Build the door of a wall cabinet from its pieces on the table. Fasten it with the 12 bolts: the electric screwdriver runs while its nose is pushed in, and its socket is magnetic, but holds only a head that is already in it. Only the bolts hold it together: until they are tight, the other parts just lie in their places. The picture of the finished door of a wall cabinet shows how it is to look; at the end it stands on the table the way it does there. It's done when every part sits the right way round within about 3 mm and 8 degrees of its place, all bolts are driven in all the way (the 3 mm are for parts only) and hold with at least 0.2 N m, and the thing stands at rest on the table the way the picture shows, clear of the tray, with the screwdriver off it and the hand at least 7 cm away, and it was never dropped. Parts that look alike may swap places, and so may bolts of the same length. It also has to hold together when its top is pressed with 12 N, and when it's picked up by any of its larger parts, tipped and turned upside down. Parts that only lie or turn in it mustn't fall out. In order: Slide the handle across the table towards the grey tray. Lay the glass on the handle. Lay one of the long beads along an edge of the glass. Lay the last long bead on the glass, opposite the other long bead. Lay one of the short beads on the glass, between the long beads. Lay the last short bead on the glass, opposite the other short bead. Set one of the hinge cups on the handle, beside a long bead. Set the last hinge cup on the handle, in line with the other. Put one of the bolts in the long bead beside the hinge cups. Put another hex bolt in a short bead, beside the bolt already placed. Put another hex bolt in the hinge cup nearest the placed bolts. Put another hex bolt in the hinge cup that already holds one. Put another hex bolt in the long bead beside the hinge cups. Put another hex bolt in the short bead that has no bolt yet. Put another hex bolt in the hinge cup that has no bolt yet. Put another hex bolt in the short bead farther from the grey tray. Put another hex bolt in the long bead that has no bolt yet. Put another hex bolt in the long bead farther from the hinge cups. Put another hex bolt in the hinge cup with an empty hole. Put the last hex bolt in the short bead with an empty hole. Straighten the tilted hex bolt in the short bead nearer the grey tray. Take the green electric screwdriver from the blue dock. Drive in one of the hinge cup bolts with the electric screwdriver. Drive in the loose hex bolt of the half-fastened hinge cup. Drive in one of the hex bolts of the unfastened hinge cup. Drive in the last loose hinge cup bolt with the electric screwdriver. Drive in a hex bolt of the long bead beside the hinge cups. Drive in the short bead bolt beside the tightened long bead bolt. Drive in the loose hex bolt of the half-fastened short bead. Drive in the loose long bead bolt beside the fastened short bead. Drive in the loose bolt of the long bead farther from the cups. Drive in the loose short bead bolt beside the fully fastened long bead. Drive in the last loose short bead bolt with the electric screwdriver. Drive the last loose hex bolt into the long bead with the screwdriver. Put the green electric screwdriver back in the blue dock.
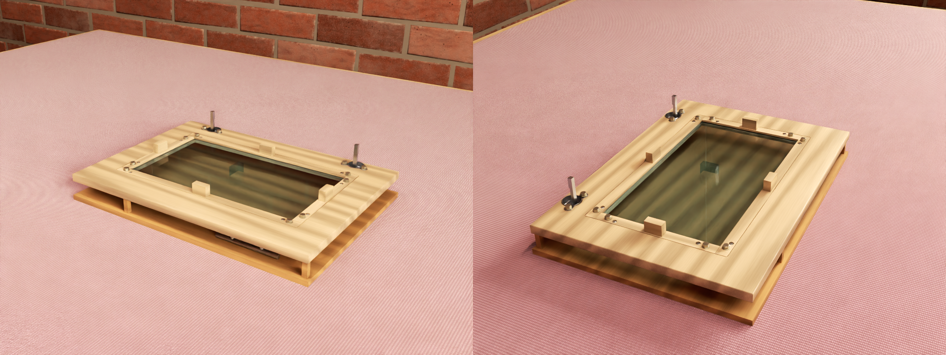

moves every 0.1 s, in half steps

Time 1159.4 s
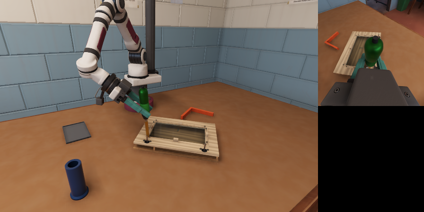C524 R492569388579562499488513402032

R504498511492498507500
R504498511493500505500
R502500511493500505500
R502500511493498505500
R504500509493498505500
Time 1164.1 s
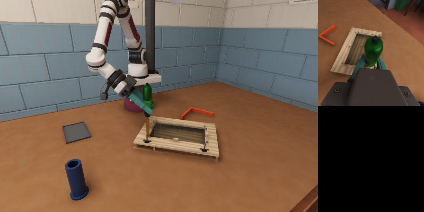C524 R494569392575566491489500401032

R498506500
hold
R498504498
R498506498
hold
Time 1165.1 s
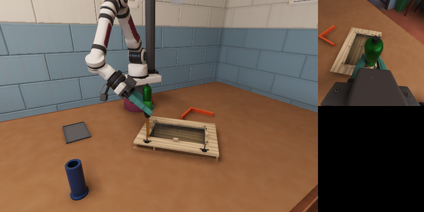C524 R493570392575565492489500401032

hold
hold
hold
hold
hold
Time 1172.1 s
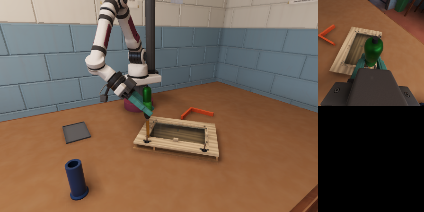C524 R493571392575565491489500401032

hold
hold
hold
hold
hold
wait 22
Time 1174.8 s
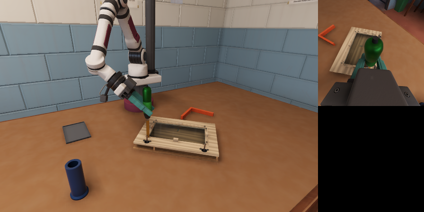C524 R493571392575565491489500401032

hold
R498502500
R498500500
R498498500
hold
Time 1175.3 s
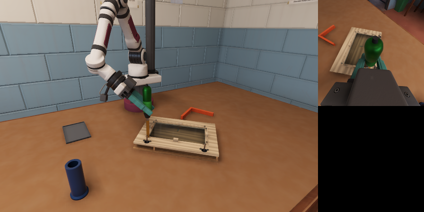C524 R493570392575565491489500401032

hold
R496504499
R496506499
hold
R498504500
hold
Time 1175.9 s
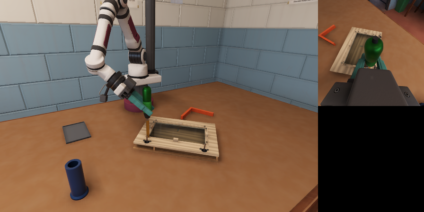C524 R493570392575565492490500401032

hold
R498504500
R498506500
hold
R498506498
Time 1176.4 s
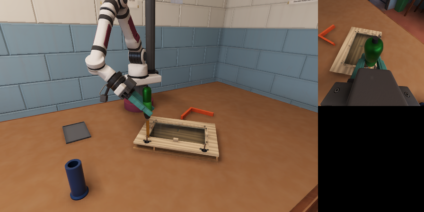C524 R493571392575565492489500401032

hold
hold
R498504500
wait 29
R500502500
R502500502498500502500
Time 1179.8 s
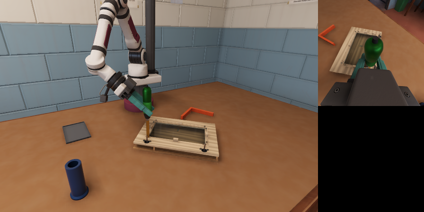C524 R493571392575566492489500401032

R501500504496500501500
R501502506494500501500
R502502509494500501500
R502502511491500502500
R501504513491502502500
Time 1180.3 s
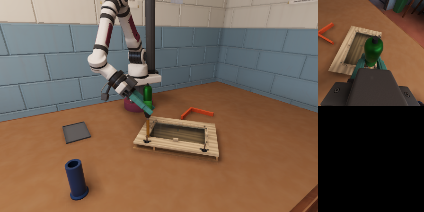C524 R494570394574566487489493401032

R501504513491500502500
R501504513491498502500
R501504513491500502500
R501504513491500502500
R501506513491500502500
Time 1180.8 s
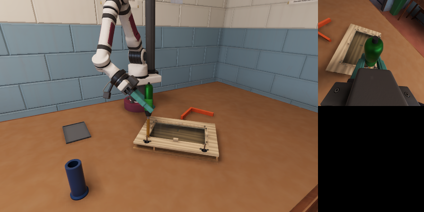C524 R494571397573565480488482402032

R501506513491500502500
R499506512491500502500
R501506513491500502500
R501506513491500502500
R501506513491498502500
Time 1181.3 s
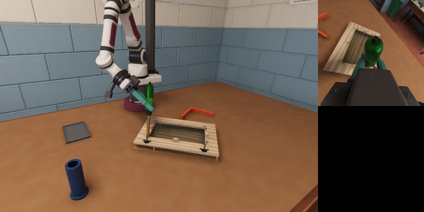C524 R494571399573563473488473405032

R499508512491498502500
R502508511493500503500
R502506509493500503500
R503506507495500503500
R501506506498500502500
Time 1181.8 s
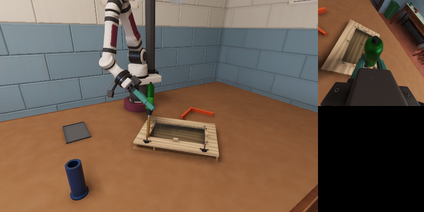C524 R495572402572561467489463408032

R502504502498500500500
hold
hold
R500502498
R500500500
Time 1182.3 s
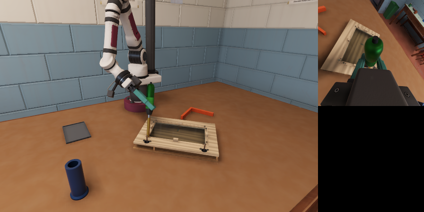C524 R495572403572561466489461408032

hold
R500500500
R500500500
R500498502
R500496502
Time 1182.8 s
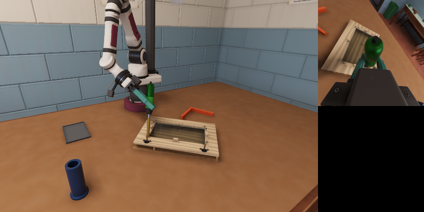C524 R495572403572560466489462408032

R502494502
R502492502
hold
hold
hold
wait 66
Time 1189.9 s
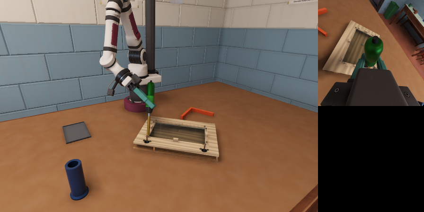C524 R495571403572561466489462408032

R500492502500498500500
R499482504501494496500
R499480504506486493500
R497484503510476492500
R497488503512468492500
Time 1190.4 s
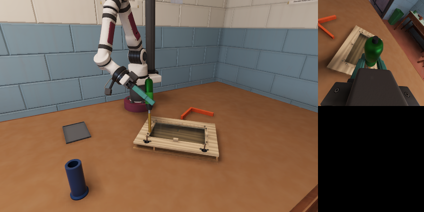C524 R494567404578559479500467406031

R497490503513460497500
R497492503512454503500
R498494502510454510500
R500494502507456514500
R500492502506458518500
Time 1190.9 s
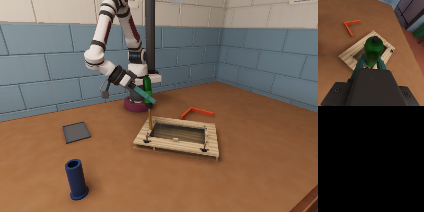C524 R494565405574565518540479411031

R500494502506460520500
R500496502506464520500
R500498500505472515500
R498500500501480513500
R498504500500488508500
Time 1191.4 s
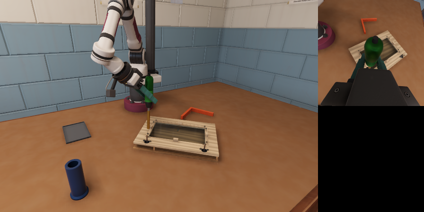C524 R493565405555574538565490425031

R500508498
R500508500500498500500
R500504500
hold
hold
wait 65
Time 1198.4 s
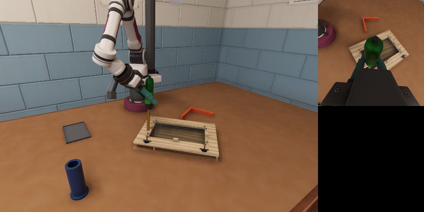C524 R493566405554574539566491426031

R500502500
R498506498
R499510496
R499510496
R498508498
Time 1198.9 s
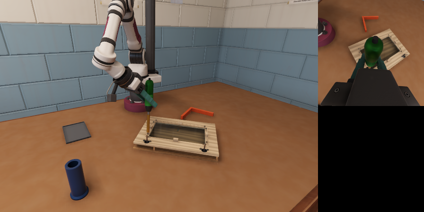C524 R493568404555574539566491426031

R498504500
R498504500
hold
R500502498
R500504498
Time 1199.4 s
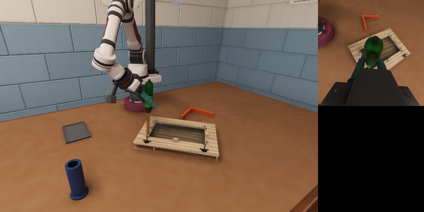C524 R493570404555574539566491426031

hold
R500504500
R498506500
hold
hold
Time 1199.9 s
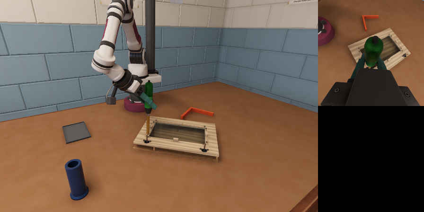C524 R493570404555574540566490426031

R500504500
hold
hold
hold
R500502500
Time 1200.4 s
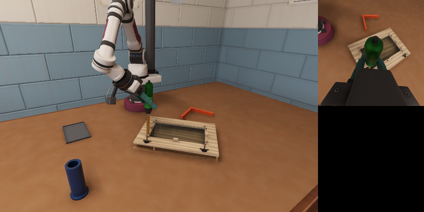C524 R493570404555574539566490426031

R500498500
R500498498504500501500
R499500496506500499500
R499500494508500500500
R498500491510500500500
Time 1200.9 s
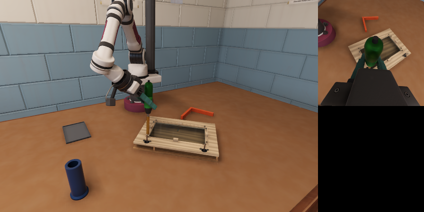C524 R493570403555572543566494425031

R498500491511500498500
R498500491511500498500
R498500489510500500500
R498500489508500500500
R499500494506502499500
